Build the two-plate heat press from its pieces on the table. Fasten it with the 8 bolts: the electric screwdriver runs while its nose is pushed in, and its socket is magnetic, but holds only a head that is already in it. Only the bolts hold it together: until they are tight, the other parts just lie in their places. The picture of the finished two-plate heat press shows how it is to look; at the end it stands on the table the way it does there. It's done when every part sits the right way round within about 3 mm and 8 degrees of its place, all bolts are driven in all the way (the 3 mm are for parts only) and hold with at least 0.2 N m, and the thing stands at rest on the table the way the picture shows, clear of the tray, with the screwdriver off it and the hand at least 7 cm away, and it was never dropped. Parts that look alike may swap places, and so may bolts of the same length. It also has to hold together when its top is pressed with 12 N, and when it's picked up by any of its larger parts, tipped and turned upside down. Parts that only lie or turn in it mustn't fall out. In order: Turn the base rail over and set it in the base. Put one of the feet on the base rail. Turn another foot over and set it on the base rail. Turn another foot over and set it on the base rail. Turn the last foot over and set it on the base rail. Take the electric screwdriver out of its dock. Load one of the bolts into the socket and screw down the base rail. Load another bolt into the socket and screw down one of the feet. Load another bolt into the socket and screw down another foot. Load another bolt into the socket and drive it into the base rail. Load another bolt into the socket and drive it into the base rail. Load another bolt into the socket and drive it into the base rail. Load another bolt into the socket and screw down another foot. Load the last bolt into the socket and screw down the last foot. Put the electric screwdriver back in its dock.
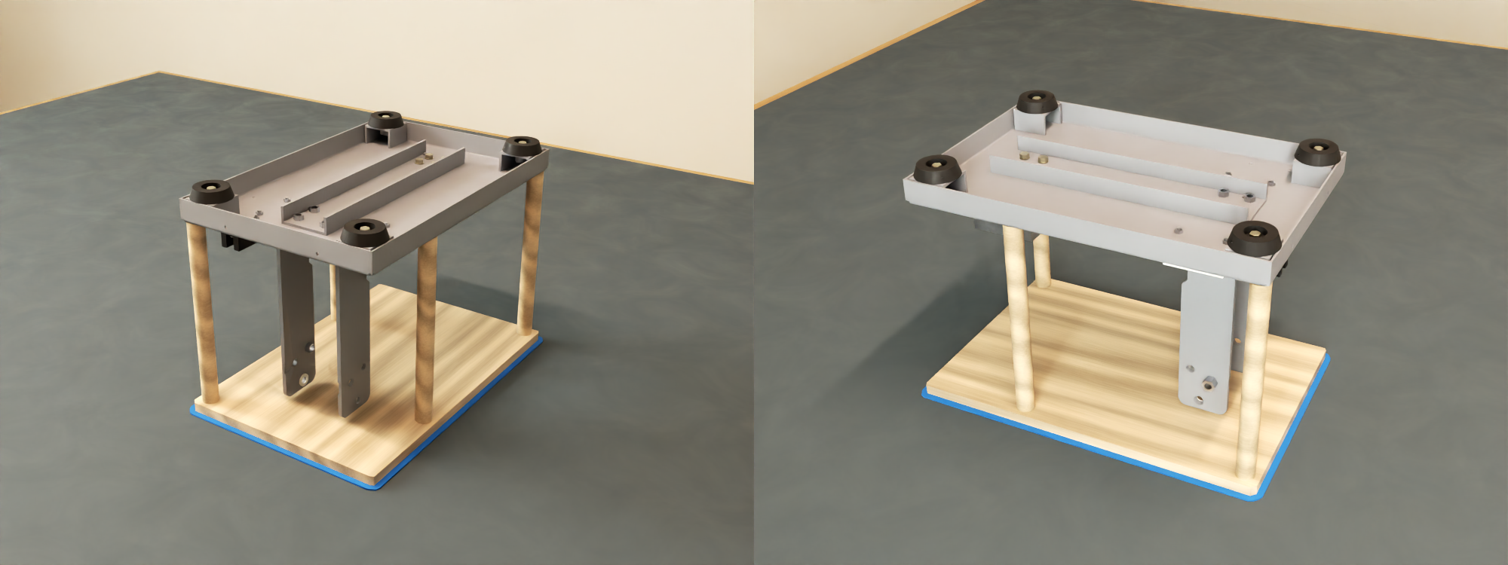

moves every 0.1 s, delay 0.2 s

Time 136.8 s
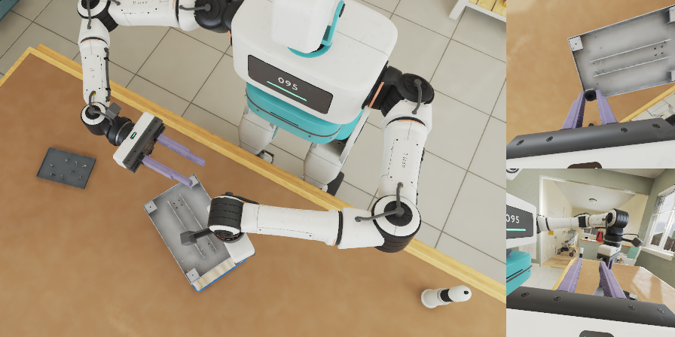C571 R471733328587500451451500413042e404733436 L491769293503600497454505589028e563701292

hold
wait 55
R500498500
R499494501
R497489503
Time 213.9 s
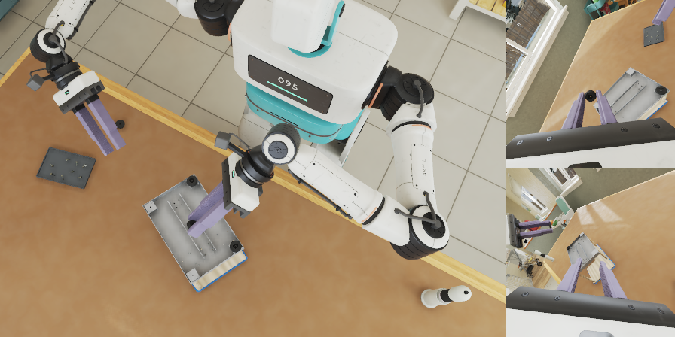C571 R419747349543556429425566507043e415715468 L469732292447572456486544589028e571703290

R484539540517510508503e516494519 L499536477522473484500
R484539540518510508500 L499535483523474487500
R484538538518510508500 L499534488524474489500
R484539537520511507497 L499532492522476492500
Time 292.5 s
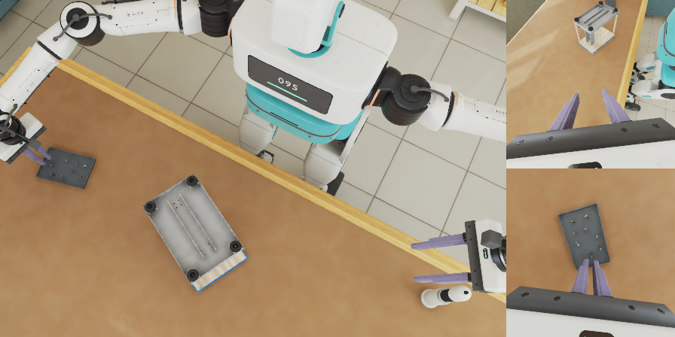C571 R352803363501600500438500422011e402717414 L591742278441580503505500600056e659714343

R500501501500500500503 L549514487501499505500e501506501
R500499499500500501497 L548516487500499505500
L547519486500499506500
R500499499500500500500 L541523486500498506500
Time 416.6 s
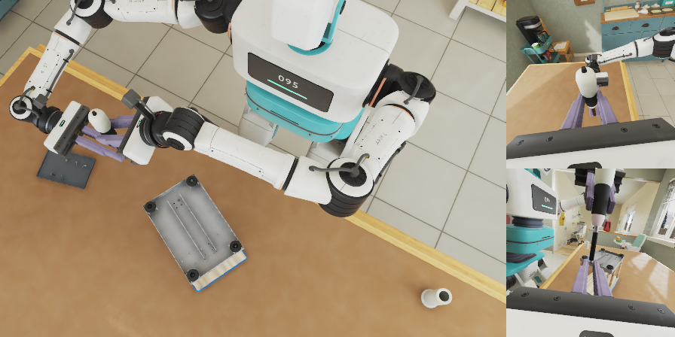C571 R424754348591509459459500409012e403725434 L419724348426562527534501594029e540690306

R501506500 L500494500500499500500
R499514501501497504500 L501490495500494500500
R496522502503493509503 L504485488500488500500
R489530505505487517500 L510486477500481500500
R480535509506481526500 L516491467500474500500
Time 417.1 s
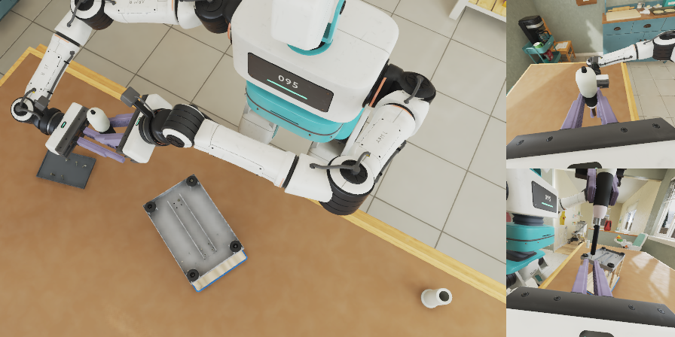C571 R423759348591513462462499408012e403727430 L419721347425562522528500596029e542685307

R469537511506477533500e501486453 L522501458500469500500
R458534511505475537503 L526511453500466500500
R448530511502474539495 L524521456500468500500
R442528511498474539500 L518526464500473500500
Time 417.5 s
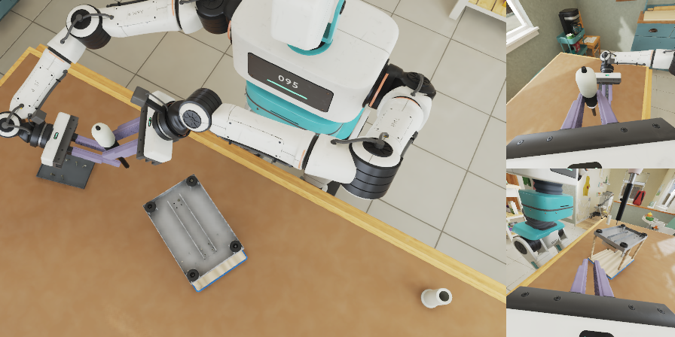C571 R410776353582557495495497400015e403722411 L429721328423562485482501598029e551669312

R442528511493473538500 L511527476500480500500
R446530511490473538504 L506525487500486500500
R454531508487475535515 L503518495500492499500
R465531503486478530500 L501511500
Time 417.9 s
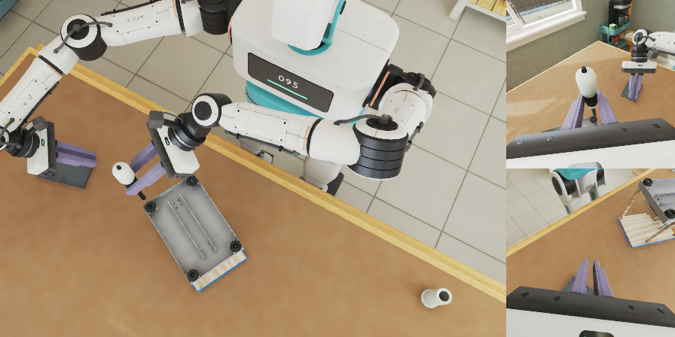C571 R386789358536592512536498407009e403716410 L434732317431562462452501588029e547668316

R478528500489484521500e498499532 L500505500
R490523499493490512500
R496517498496495506492
R499512499
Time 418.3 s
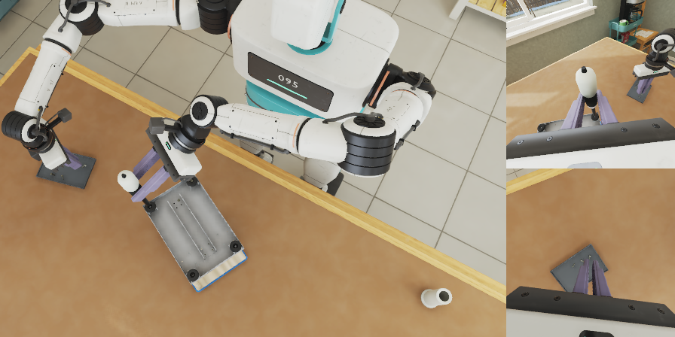C571 R375800359504600503558500418024e402715423 L434735316433562460450501586029e545668316

R499506500
hold
hold
hold
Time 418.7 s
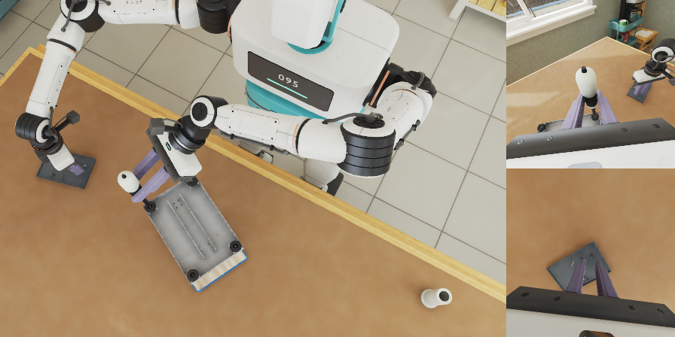C571 R374804358501600501560500420008e402717424 L434735316433562460450501587029e545668316

hold
hold
hold
hold
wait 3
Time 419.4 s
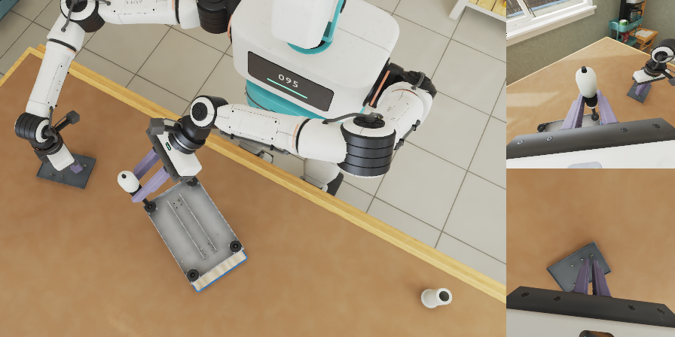C571 R374804358501600501560500420008e402716424 L434735316433562460450501587029e545668316

hold
hold
hold
hold
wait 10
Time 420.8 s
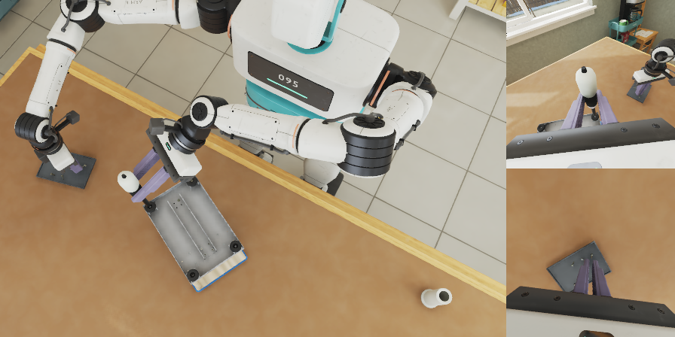C571 R374804358501600501560500420008e402716424 L434735316433562460450501587029e545668316

hold
hold
hold
hold
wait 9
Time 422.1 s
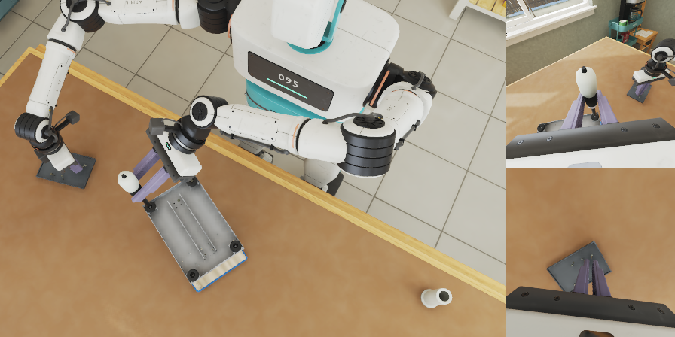C571 R374804358501600501560500420008e402716424 L434735316433562460450501587029e545668316

hold
hold
hold
hold
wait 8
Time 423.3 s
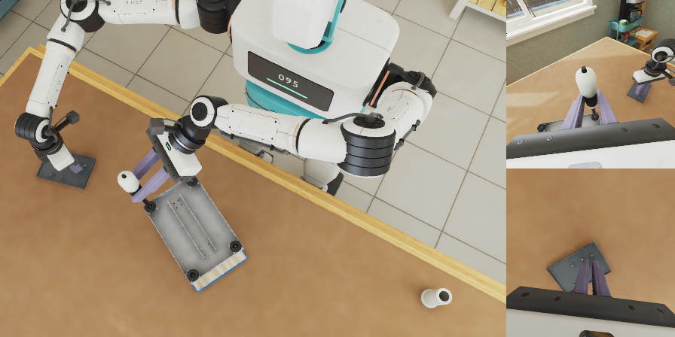C571 R374804358501600501560500420008e402716424 L434735316433562460450501587029e545668316

hold
hold
hold
hold
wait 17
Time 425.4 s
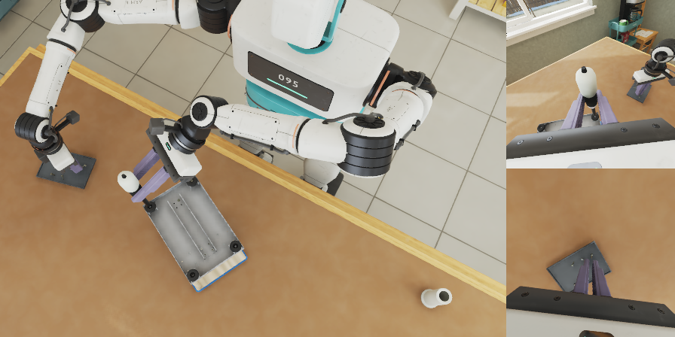C571 R374804358501600501560500420008e402716424 L434735316433562460450501587029e545668316

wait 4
R502500501 L500500500
R504502503 L500502500
R506503505500501500500 L500504500
R507505505500502500500 L501504500
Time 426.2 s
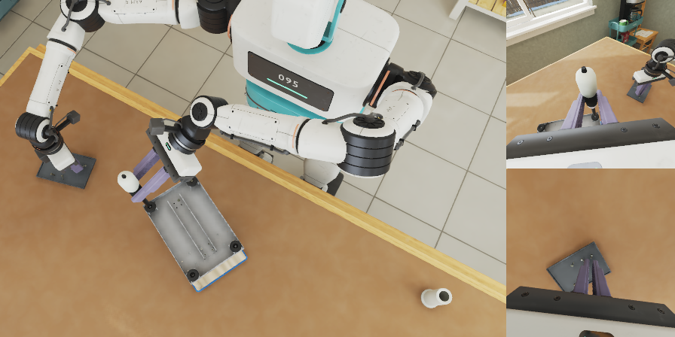C571 R375804359501600501560500420008e402717425 L434735316433562460450501587029e545668316

R506506504 L501504500
R503507502 L501504500
R500506500 L500504501
R498505499 L500503500
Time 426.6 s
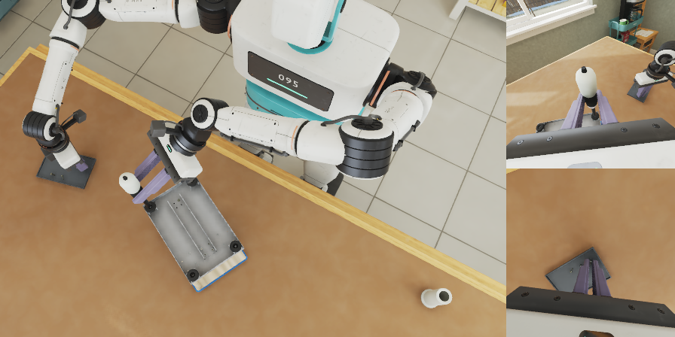C571 R377807360500600500558500419008e402717427 L435738316433562460450501587029e545669316

R497503498 L500502500
R496501497 L501501500
R496500496
R498500497
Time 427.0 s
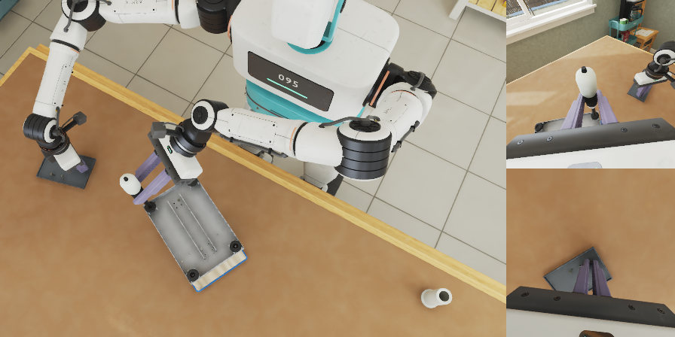C571 R376808359501600501558500419008e402718425 L435739316433562460450501587029e544670316

hold
hold
R500499500499501501503
R500499500499501500503
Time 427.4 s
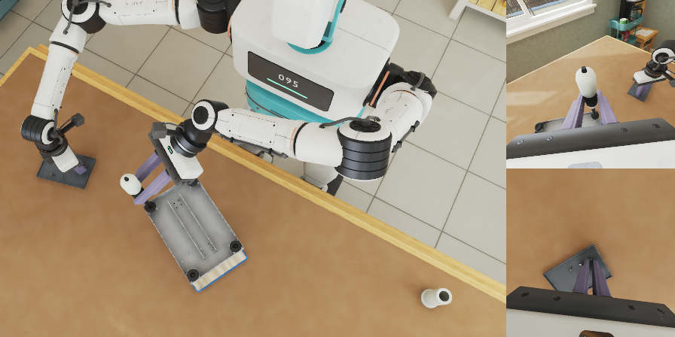C571 R375808359500600500558500419008e402718424 L435739316433562460450501587029e545670316

R499500500500500500503
hold
R500500500500500500496
hold
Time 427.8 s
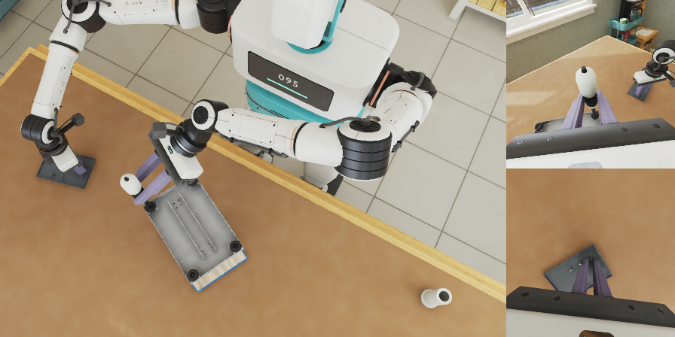C571 R375808359500600500558500419011e402718424 L435739316433562460450501587029e545670316

hold
hold
hold
R501500501
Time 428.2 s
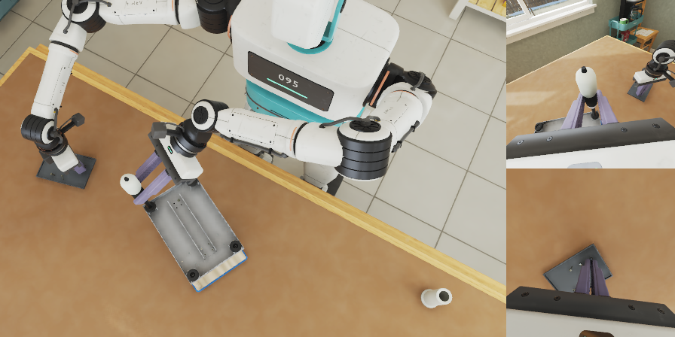C571 R375808359500600500558500418004e402718425 L435739316433562460450501587029e545670316

hold
R501500501
R501500501500500500495
R501500501
hold
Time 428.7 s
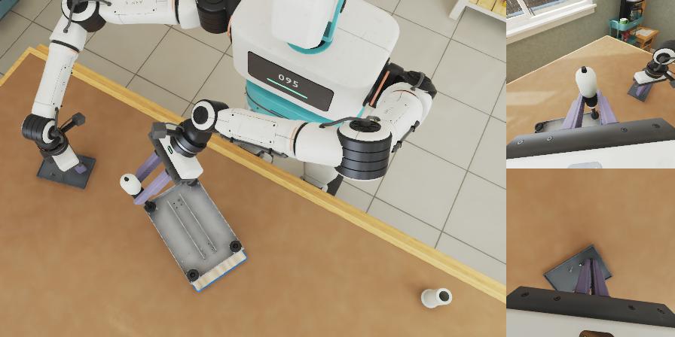C571 R376808359500600500558500418004e402718425 L435739316433562460450501587029e545670316

hold
hold
hold
hold
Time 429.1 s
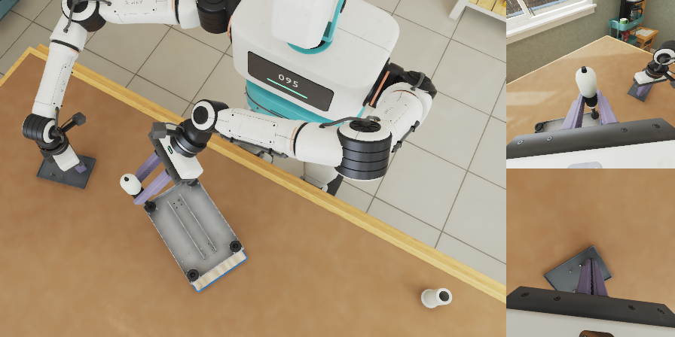C571 R376808359500600500558500418001e402718425 L435739316433562460450501587029e545670316

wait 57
R500497500 L500500500
R501494500 L500501500
R501487501500503500500 L500502501
R501480501500509500500 L500504501
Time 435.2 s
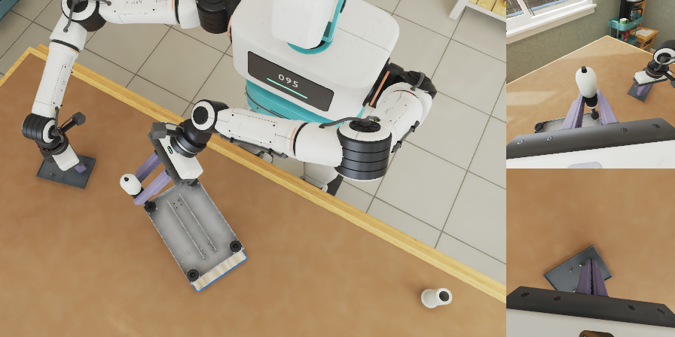C571 R376807359500600500558500418001e402717426 L435739316433562460450501587029e544670315

R504474500501516499500 L500505501
R509469499502522497500 L499506500501500499500
R517466498502528491500 L499507500
R527467499503532483500 L500507500
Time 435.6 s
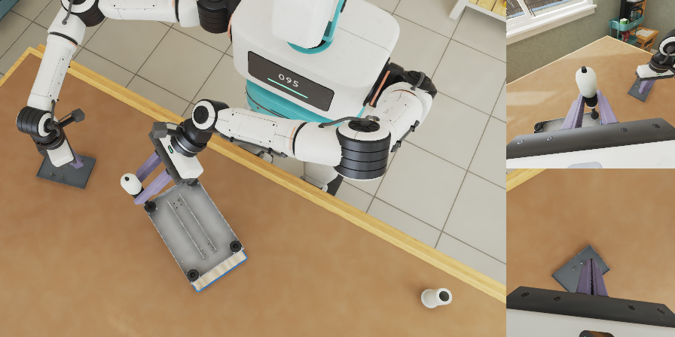C571 R379794359503600500533499406001e402714428 L434740316433563460450501586029e544670316

R534470498502533473500
R538472496500532464500 L500507500
R540473493496528459500 L500507500501500499500
R540471490491524458500e501509513
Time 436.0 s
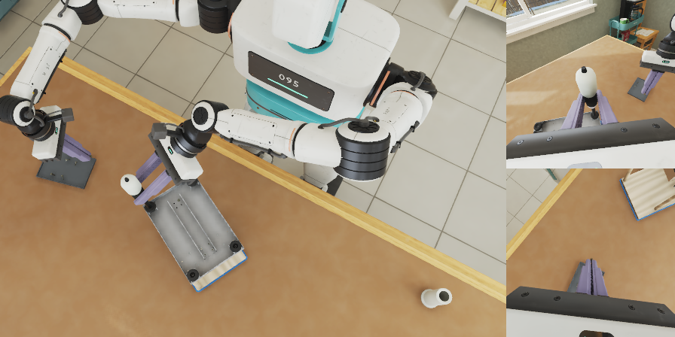C571 R395781358544589491484498401001e402714428 L435740316433562460450501586029e544670315

R540470490488518458500 Le499503501
R540470490486512458500e502515513
R536473490486506462500
R530476489487503469500
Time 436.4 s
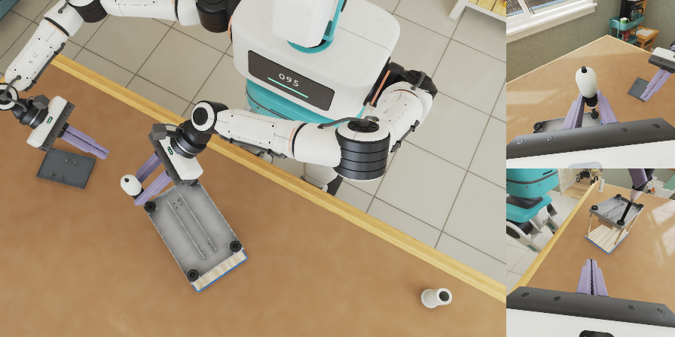C571 R411769354579551467461499408001e402720433 L435740316433562460450501586029e544671316

R524483490490501477500
R519487491493500484500
R514491493496500491500
R508495495 L500506501
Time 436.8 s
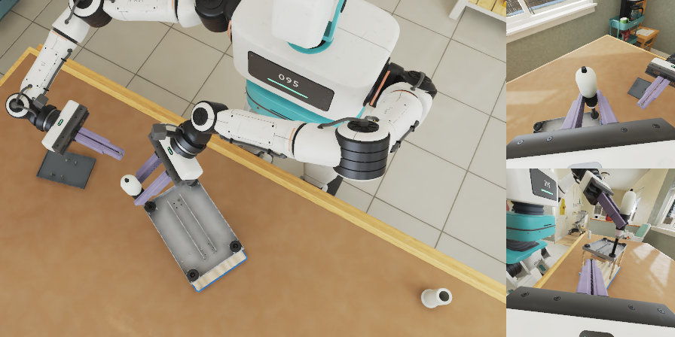C571 R422760350590514459459500409001e403725432 L435740316433563460450501586029e544670316

R503498498 L500507501
R501500499
hold
L500506500
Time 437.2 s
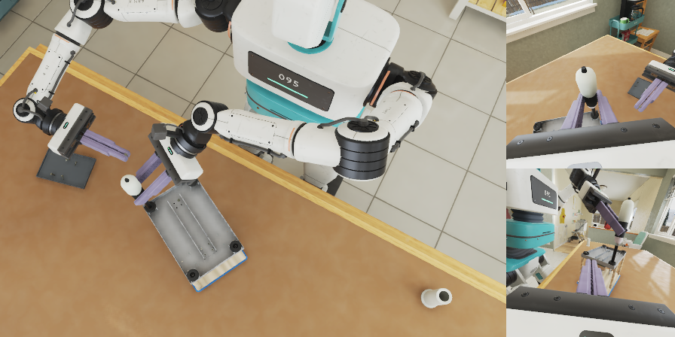C571 R424758348590511459459500409001e403725433 L435740316433562460450501586029e544670316

L500507500
hold
hold
hold
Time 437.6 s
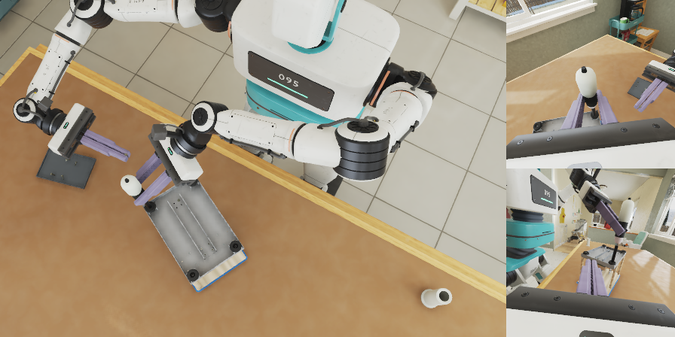C571 R424759348590511459459500409001e403725433 L435741316433563460450501586029e544670315

R500500500499500500500
hold
L500507501
hold
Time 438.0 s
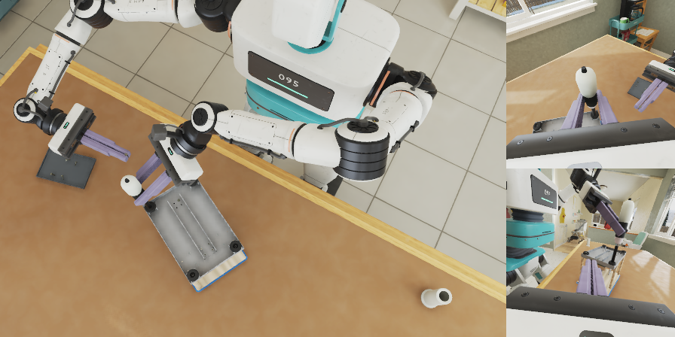C571 R424758348590511459459499409001e403725433 L435741316433563460450501586029e544670315

hold
hold
hold
L500507500
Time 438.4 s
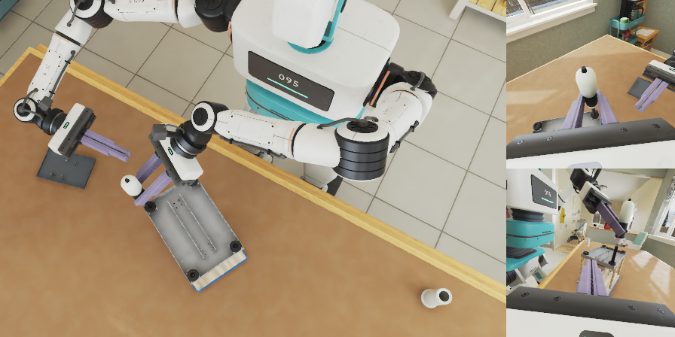C571 R424758348590511459459499409001e403725433 L435741316433562460450501586029e544671315

hold
hold
hold
hold
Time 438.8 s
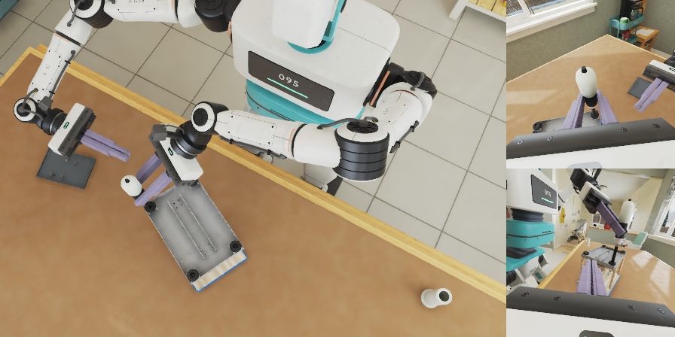C571 R424758348590511459459499409001e403725433 L435741316433563460450501586029e544671315

L501506501
L500506501
hold
hold
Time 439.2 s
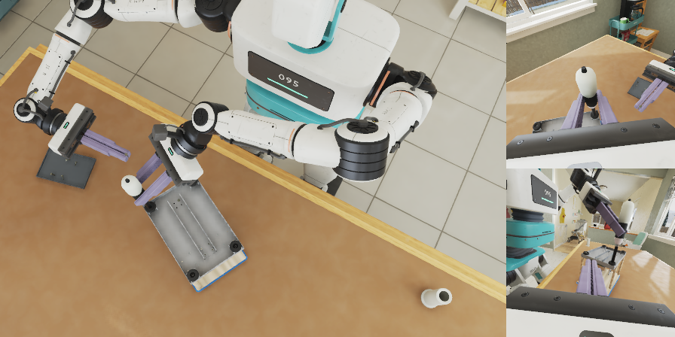C571 R424758348590511459459499409001e403725433 L435741316433562460450501586029e544671315

hold
hold
hold
L500506501
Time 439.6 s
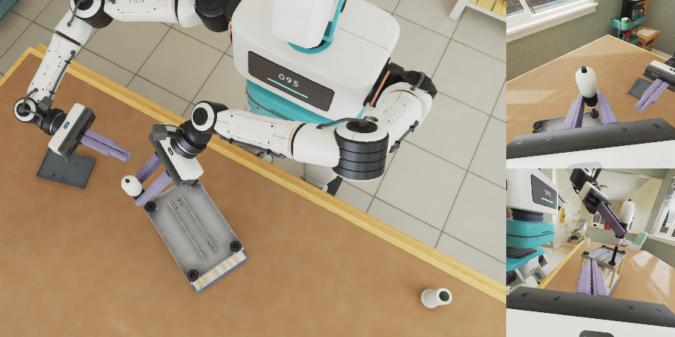C571 R424758348590511459459499409001e403725433 L435741316433562460449501586029e543671316

hold
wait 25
L500503501
L501498501
L499488504501503499500
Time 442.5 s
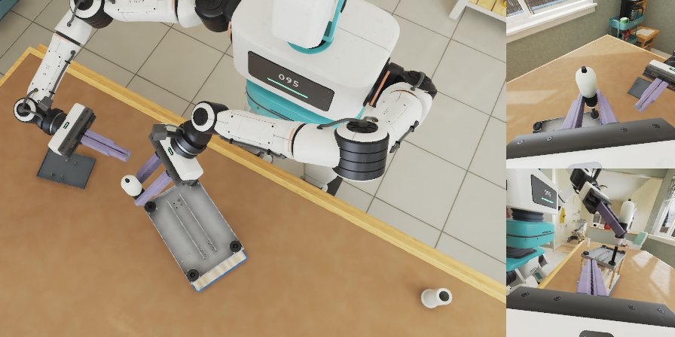C571 R424758348590511459459499409001e403725433 L435741316433562460450501586029e544670315

L497476508501507499500
L493463517501512500500
L489463522500516501500
L483467531500519501500
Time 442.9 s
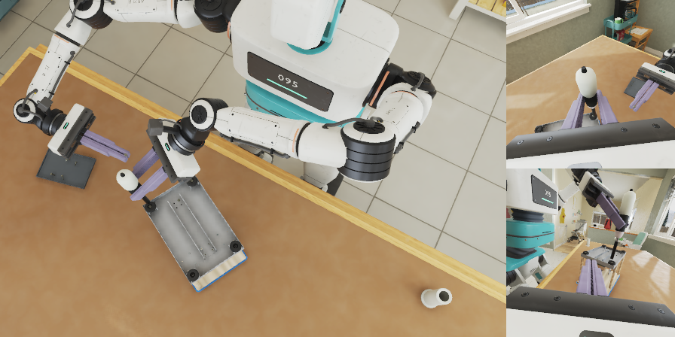C571 R424758348590511459459499409001e403725433 L433732320430564468459501591029e547668315

L480471540500522501500
L478480543499524501500
L477491541500524502500
L481501534500522502500
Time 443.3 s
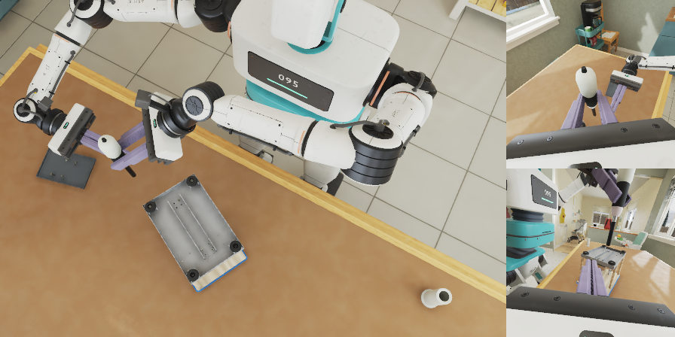C571 R424758348590511459459499409001e403725433 L423719338423563495494501600029e546671313

L487507525500518502500
R500500500 L493509515500512502500
L498509506500505501500
hold
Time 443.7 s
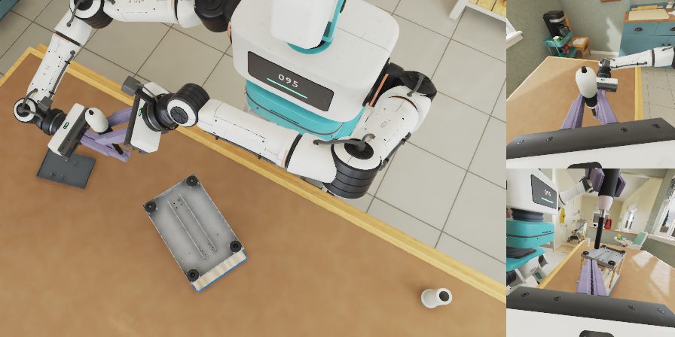C571 R424759348590511459459499409001e403725433 L418723348422562513517501599029e541680311

hold
hold
L500500500
hold
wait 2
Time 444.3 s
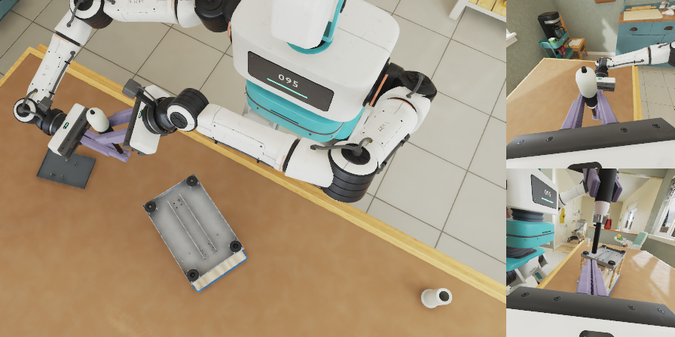C571 R424759348590511459459499409001e403725433 L418724348422562513517501599029e540681310

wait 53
R499499500
R498498500
R498496500
R498494500
R498493500
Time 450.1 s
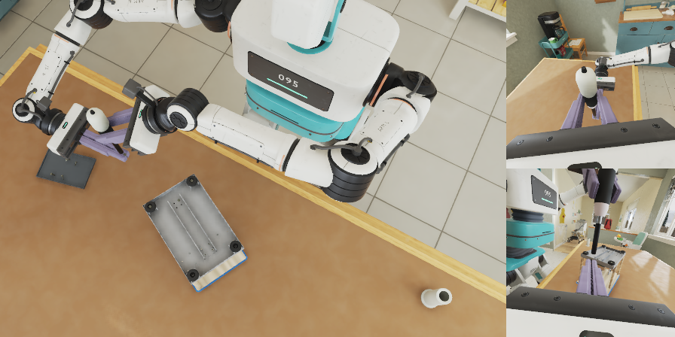C571 R424758348590511459459499409001e403725433 L418724348422562513517501599029e540681310

R499493500
R499494500
R499495500
R499495500
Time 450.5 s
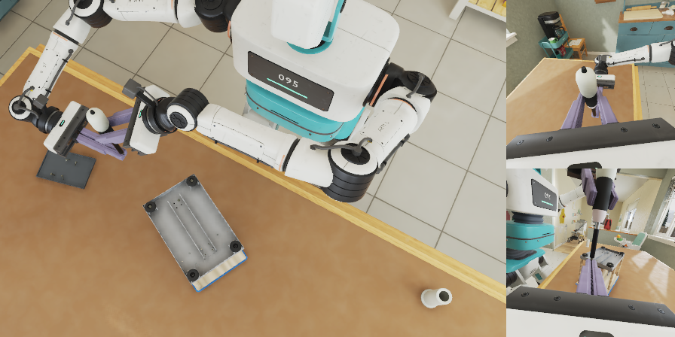C571 R423755348590511459459499409001e403724433 L418724348422562513517501599029e540681310

R500494500
R500493500 L501500500
R500493500
hold
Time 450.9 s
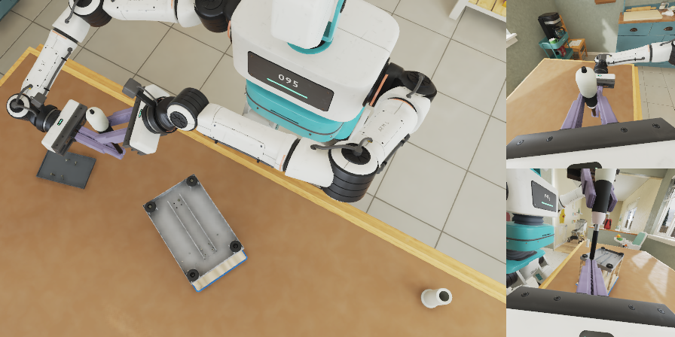C571 R422753348590512459459499409001e403723434 L418722348422561513517501599029e541681310

R500496499
hold
R501498500
R501498501
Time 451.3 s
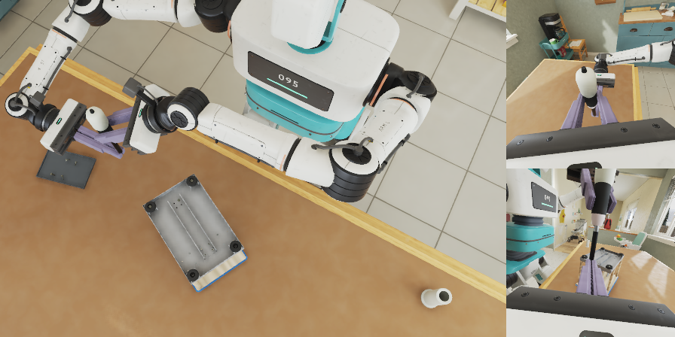C571 R422753348590512459459499409001e403723434 L418722348422561513517501599029e541680310

hold
R500498501
R499498501500500499500
R500499500
R501501500
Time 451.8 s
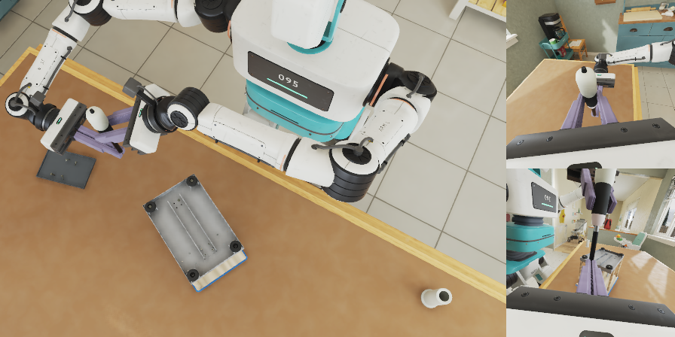C571 R422753348590512459459500409001e403723434 L418722348422561513517501599029e541681310

R502502500
R502502500
R501501499
hold
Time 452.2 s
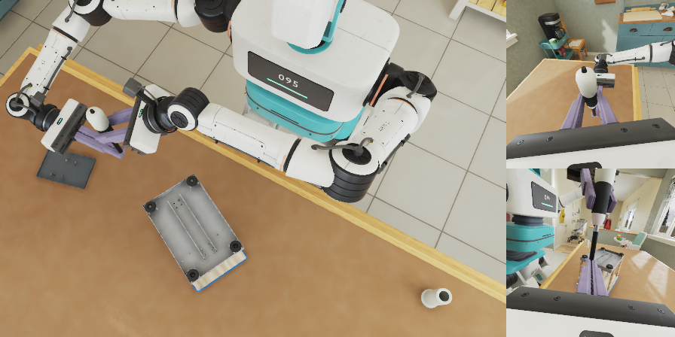C571 R423753348590512459459500409001e403724434 L418723348422561513517501599029e541681310

R500500500
hold
hold
hold
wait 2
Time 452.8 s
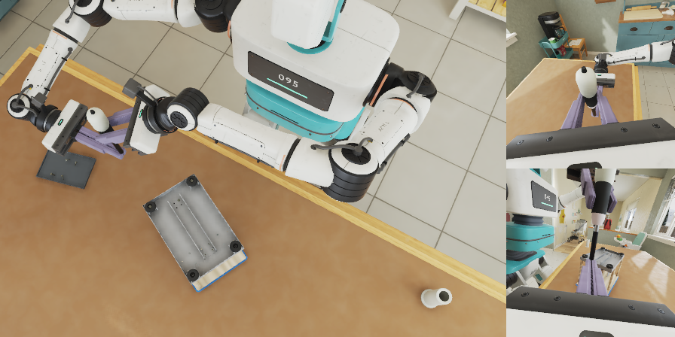C571 R423754348590512459459500409001e403724434 L418723348422562513517501599029e541681310

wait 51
R500499500500500500515
R500499500500500500510
hold
hold
hold
hold
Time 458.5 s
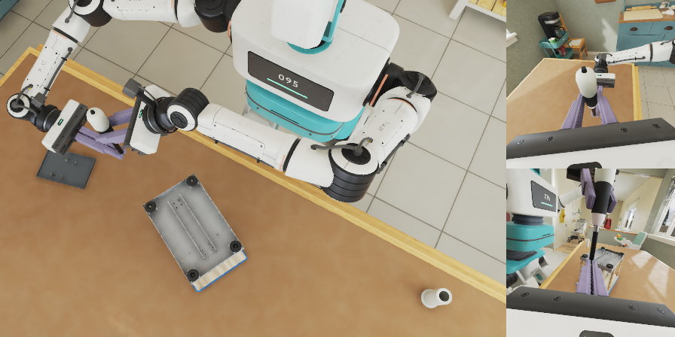C571 R423754348590512459459500409012e403724434 L418724348422562513517501599029e541681310

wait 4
R501501500
R500504500 L501497500
R500508500 L502494498
R499512501502500505500 L505488494500498500500
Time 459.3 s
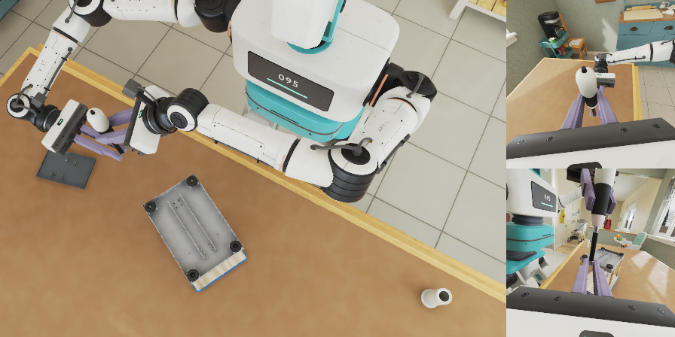C571 R423754348590512459459500409011e403724433 L418724348422562513517501599029e541681310

R497514501505500511503 L510483488500495500500
R492513501508500518500 L520484481500492500500
R487512501511501523500 L527490474500491500500e529483495
R480510501514507527500e501480516 L533500468500490500500
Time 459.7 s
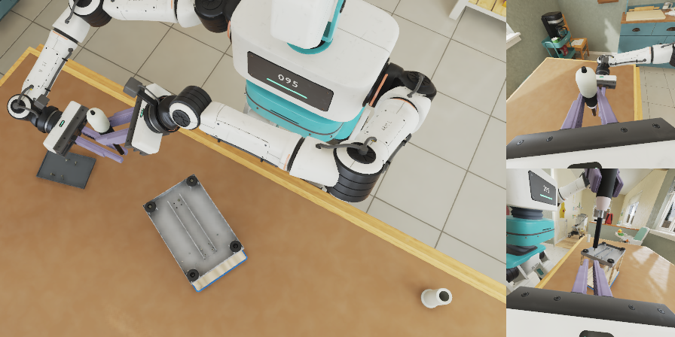C571 R421760349588528461459500409011e403722434 L423718343422562507510501600029e546676309

R474509502517513529503 L536510466500490500500e536493488
R471507502517523526496 L535517469500491500500
R471507501516532520500 L532524472500491499500
R472506500514539514500 L526528477500491499500
